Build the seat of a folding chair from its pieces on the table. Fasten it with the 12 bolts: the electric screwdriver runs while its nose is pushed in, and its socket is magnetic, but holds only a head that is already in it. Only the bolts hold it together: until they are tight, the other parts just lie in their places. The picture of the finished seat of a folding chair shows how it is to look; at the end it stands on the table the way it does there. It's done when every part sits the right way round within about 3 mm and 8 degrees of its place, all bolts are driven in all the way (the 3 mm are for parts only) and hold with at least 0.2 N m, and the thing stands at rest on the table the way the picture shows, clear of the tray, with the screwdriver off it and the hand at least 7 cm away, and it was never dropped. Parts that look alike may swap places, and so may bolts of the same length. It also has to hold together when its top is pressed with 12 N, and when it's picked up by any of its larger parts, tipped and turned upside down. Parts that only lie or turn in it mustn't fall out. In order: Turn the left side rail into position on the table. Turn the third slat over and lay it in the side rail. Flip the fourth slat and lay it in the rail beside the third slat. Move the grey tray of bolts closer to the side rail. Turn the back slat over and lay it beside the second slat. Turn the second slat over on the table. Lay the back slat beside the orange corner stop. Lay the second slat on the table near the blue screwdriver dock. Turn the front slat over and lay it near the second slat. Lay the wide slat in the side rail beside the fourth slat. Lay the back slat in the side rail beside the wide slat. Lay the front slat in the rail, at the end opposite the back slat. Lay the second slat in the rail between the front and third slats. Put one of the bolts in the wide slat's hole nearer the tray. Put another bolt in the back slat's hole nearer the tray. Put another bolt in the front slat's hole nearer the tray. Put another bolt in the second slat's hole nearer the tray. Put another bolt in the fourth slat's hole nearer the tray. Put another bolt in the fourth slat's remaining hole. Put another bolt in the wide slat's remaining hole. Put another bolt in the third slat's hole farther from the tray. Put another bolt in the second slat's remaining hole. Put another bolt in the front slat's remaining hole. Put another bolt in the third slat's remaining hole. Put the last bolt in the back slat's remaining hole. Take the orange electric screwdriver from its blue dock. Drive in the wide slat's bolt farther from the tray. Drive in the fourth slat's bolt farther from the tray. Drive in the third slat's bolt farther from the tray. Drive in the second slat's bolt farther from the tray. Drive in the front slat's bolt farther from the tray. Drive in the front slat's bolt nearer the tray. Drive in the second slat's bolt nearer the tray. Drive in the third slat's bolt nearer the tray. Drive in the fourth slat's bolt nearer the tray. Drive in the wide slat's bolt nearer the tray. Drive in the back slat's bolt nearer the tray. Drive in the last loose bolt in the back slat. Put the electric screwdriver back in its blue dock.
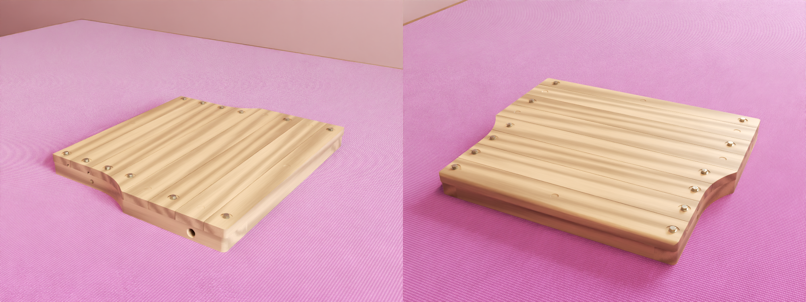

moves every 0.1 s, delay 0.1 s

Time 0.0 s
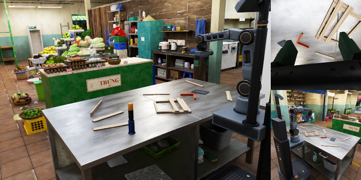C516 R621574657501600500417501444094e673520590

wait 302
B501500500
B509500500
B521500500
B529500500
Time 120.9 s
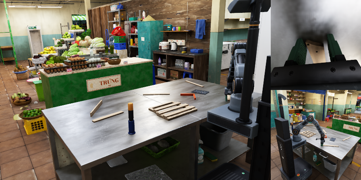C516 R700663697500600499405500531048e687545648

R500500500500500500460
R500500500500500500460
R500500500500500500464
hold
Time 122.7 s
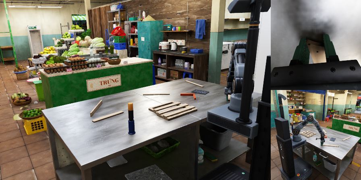C516 R699661696500600498405501531033e686544648

R488456501488502504500
R484449502485502505500
R480448502484502506500
R476450501484502506500
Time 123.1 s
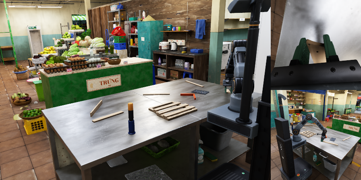C516 R694641697494598479406501533033e683539643

R472453500484503507500
R467456499485504507500
R462459500486504506500
R457463499486504506500
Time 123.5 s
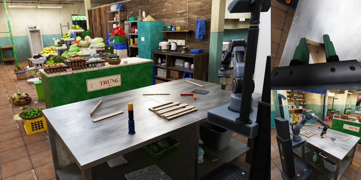C516 R681621696484589458407501538033e679538642

R454466498487504507500
R452469496488505507500
R451471494489505506500
R450474492489505506500
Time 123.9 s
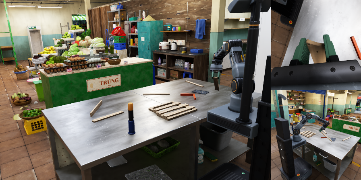C516 R661607694474578444410501543033e674538643

R449475490489505506500
R449477488490505506500
R448478486490506506500
R448480484491506506500
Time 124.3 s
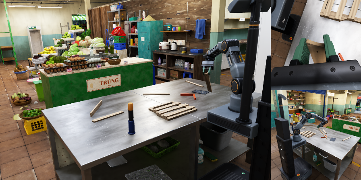C516 R640597689464567435413501549033e667537642

R449482482491505506500
R451483479492505506500
R453485477492506506500
R453486476492506506500
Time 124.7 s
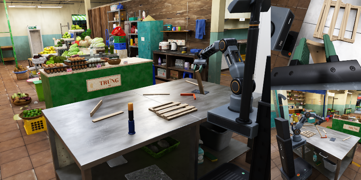C516 R618589680454554430417501555033e661535638

R452488475492506506500
R452489473492506506500
R454491471493506507500
R456492469493506507500
